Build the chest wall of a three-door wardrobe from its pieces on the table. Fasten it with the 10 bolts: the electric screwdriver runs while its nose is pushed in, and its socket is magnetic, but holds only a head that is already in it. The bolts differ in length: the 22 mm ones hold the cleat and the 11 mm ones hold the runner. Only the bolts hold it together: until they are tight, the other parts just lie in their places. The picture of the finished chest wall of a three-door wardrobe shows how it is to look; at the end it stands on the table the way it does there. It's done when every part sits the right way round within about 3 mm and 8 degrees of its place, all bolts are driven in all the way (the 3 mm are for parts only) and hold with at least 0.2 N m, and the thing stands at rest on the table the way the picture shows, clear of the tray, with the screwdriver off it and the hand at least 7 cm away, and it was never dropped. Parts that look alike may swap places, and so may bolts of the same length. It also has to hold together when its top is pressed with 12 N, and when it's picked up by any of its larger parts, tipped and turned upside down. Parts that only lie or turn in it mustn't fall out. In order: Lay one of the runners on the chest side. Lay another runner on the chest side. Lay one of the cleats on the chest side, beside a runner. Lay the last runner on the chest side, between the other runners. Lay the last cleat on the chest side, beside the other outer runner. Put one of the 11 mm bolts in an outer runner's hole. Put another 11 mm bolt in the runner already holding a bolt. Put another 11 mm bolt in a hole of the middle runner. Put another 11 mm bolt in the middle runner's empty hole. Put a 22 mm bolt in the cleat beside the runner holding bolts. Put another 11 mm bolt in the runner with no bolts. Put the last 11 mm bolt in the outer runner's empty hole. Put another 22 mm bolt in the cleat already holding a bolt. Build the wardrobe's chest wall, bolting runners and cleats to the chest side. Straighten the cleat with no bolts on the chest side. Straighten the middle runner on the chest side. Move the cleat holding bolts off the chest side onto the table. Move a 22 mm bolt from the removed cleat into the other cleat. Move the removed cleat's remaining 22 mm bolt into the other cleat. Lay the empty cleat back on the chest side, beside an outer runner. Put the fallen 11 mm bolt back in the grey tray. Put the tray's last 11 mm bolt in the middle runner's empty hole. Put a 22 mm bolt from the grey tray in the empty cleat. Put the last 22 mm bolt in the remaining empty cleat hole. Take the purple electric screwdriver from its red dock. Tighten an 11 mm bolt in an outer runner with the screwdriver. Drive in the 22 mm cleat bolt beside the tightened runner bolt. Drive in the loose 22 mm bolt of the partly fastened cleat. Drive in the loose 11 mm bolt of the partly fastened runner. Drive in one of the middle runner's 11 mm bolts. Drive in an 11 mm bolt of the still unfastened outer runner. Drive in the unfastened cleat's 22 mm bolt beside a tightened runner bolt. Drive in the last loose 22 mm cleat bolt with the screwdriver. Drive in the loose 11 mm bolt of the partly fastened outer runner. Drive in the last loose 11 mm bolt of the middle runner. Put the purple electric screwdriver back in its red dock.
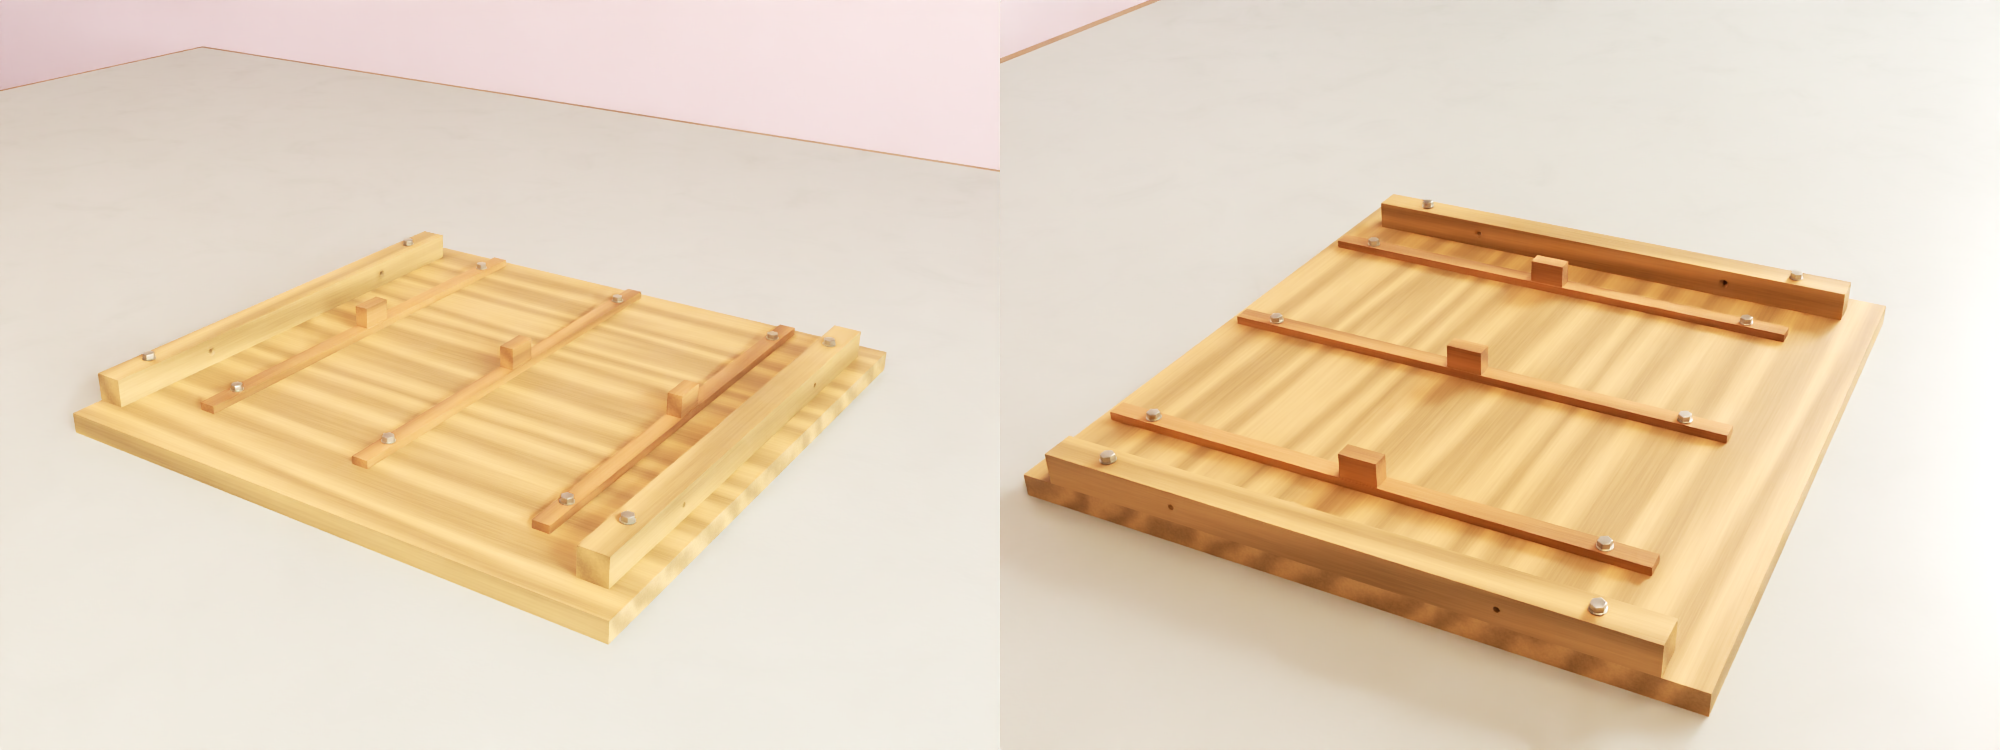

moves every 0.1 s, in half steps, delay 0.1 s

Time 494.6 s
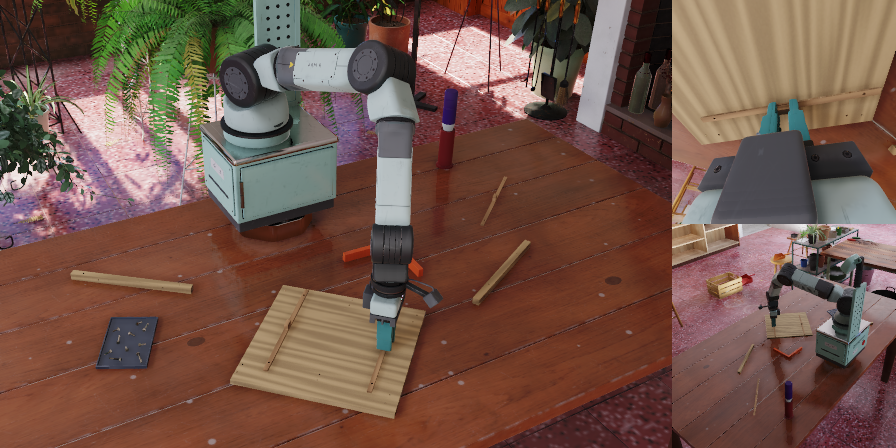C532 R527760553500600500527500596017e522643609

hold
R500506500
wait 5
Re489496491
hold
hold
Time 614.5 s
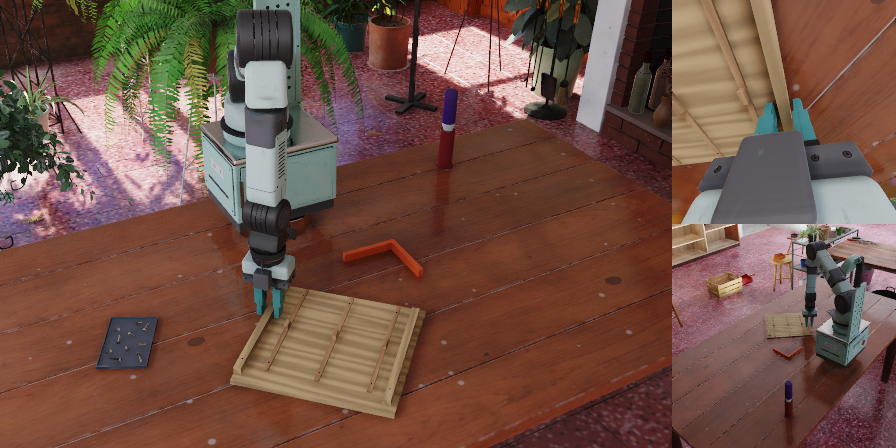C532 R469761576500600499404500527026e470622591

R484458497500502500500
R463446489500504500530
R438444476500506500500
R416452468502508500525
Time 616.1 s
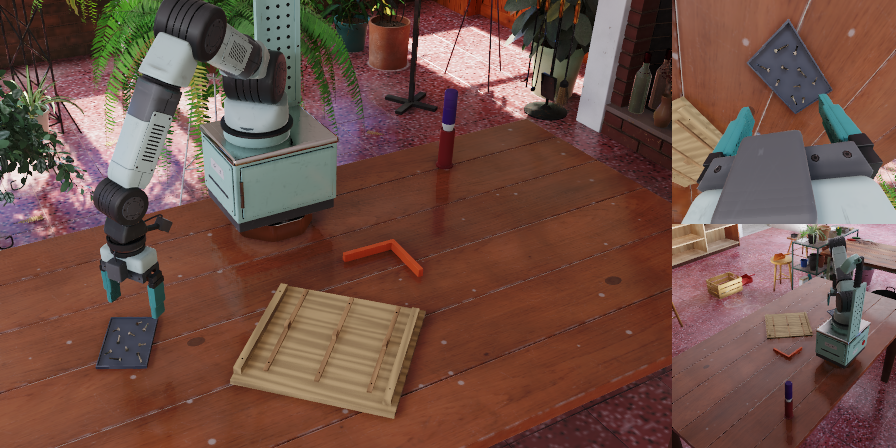C532 R406743557500600500411500546094e438618595

R496512496
hold
hold
hold
hold
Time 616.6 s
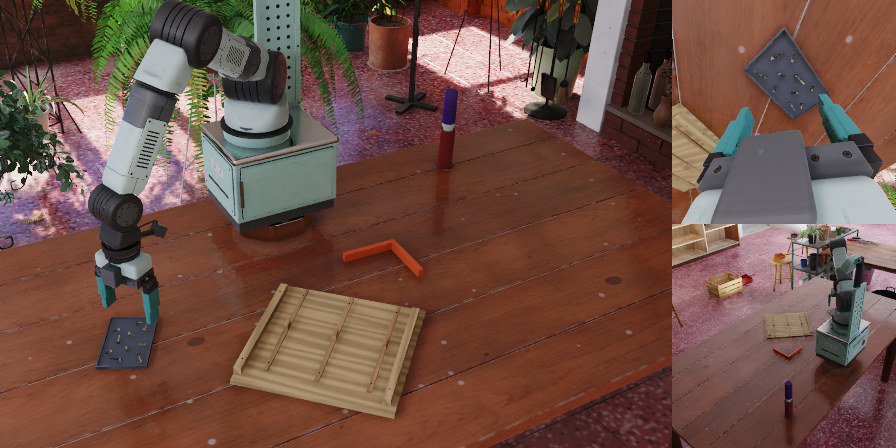C532 R405745556500600500411500546094e436621594

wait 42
R500492500
R498482500500500500486
R496472502498504502500
R492468505494510504460
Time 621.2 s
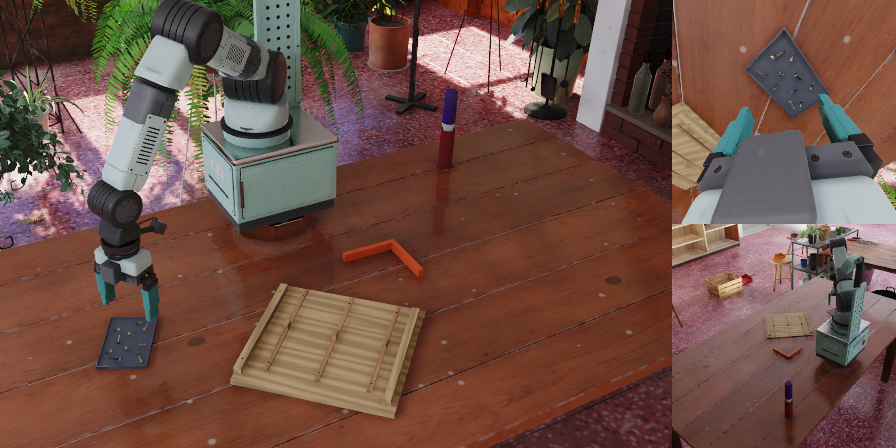C532 R405743556500600500411500546094e436620594

R488476507488518507500
R483492511485524509460
R481506511483528511473
R483516509483528513475
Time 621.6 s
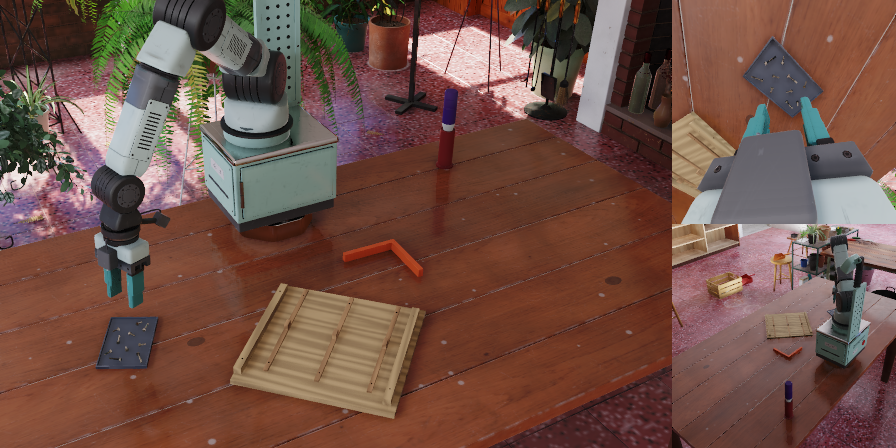C532 R402739558494599491419500558039e437614598

R483522511485528513500
R481524513485528515493
R479528514485528515500
R481528511487528515497
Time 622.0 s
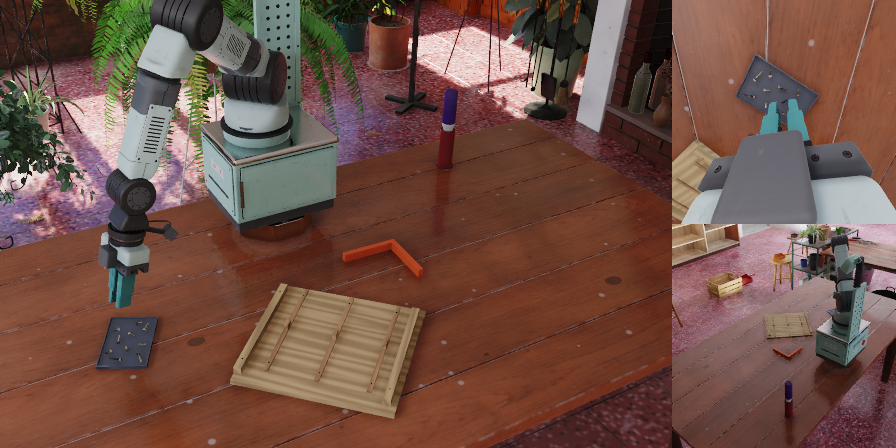C532 R398744560481597482432500574015e436615598

R481532513489528517500
R485530511489528517500
R483530511489526517500
R482524507491522515500
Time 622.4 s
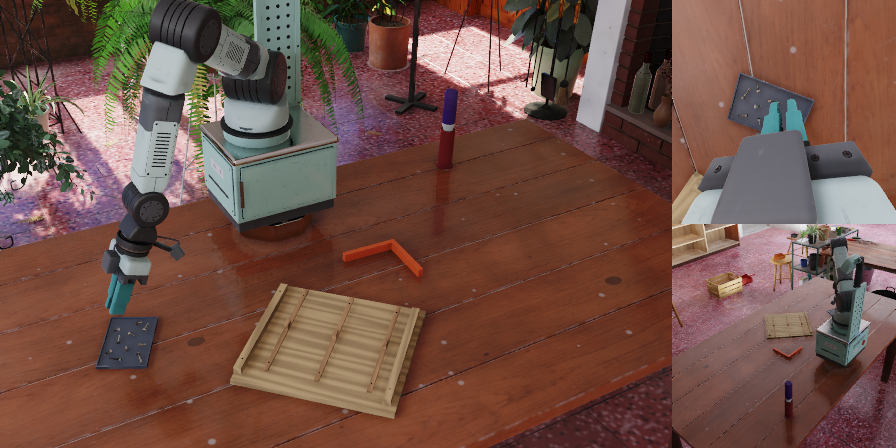C532 R395750563466592480449500586012e435619595

R486518505495516512500
R490512503497510508503
R496508500498506504500
hold
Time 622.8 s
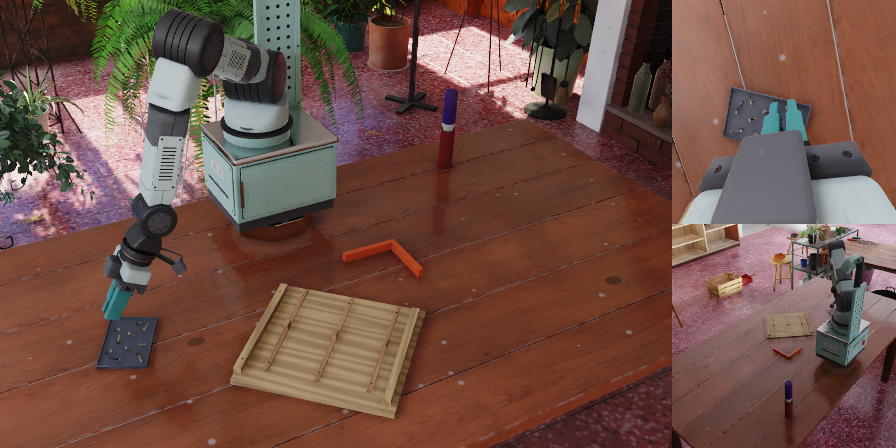C532 R392754564457588480458500591014e437624591

R502500500500500500496
hold
R500500500
hold
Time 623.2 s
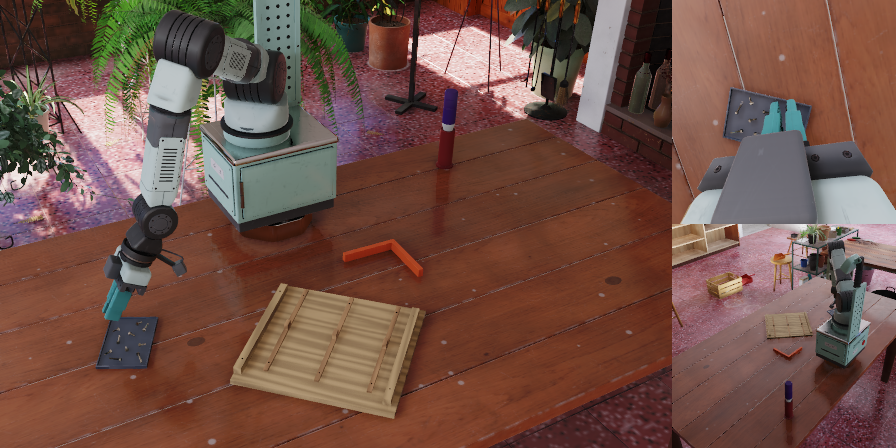C532 R392754564457588480459500591011e437625591

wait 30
R500500500498500502500
R502502502496500506500
R504504502495500512500
R504508500491500519500
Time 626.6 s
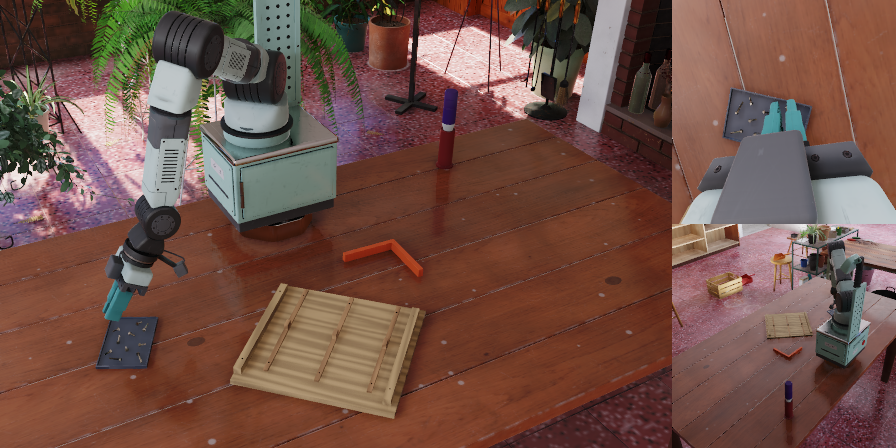C532 R392754564455587479458501591011e437625591

R502510500490500525500
R504510502488500529500
R502512504486500531500
R500512504486500531500
